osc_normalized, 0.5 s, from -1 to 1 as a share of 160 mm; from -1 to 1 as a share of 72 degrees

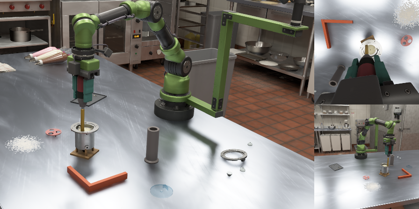R 501 150 212, 2 0 -100, 27 -96 0, 35. Camera 1037 1230 657, -57 -74 -36, -81 59 6

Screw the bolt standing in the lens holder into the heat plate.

[0.000, 0.000, 0.000, 0.000, 0.000, 0.000, 0.46]
